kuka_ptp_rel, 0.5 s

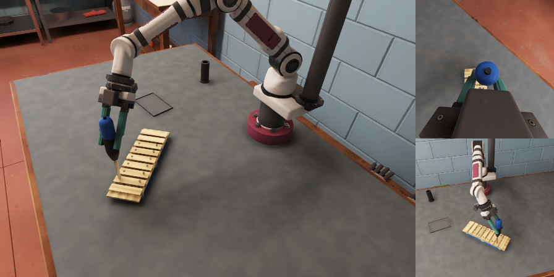R joints 12 42 77 27 52 -92, 578 -12 182, 44 37 -82, 65 -76 0, 34. Camera 667 580 685, -42 -63 -66, -85 53 4

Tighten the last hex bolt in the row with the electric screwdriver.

PTP_REL {A1 0.02, A2 0.05, A3 0.05, A4 0.09, A5 -0.08, A6 -0.08}
GRIP(0.0)
